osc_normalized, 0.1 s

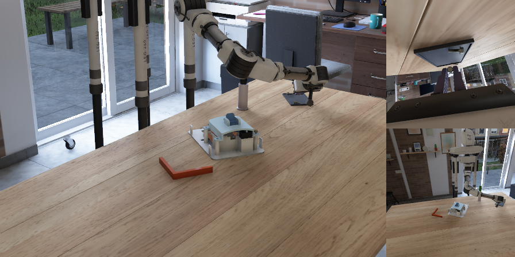R 565 330 44, -62 55 -56, -66 -75 0, 13. Base. Camera 1583 -1710 779, -57 73 -37, 79 61 0

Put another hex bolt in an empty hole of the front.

[-0.002, 0.002, 0.100, 0.000, 0.000, 0.000, 0.99, 0.000, 0.000, 0.000]
